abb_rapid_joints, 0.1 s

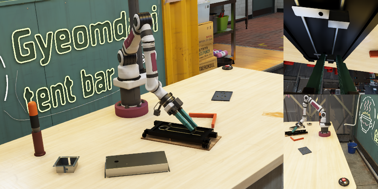R joints 19 43 129 -29 -48 19, 448 -44 50, 70 22 -68, -29 96 0, 26. Camera 1545 -1274 748, -72 63 -31, 67 74 -7
MoveAbsJ [19.1,42.9,129.3,-28.7,-47.8,19.4], vmax, fine, tool0;
g_MoveTo 25.7;

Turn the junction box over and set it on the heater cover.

MoveAbsJ [18.9,40.4,129.8,-30.2,-45.4,21.6], vmax, fine, tool0;
